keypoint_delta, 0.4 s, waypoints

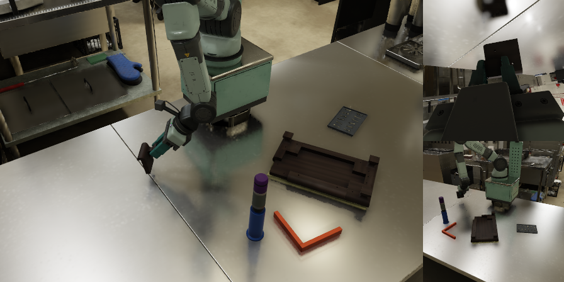R -169 791 885, -65 76 5, -7 1 -100, 28. Camera 882, 0 65 76, 100 0 0

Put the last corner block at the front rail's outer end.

R543463477563543441578542497
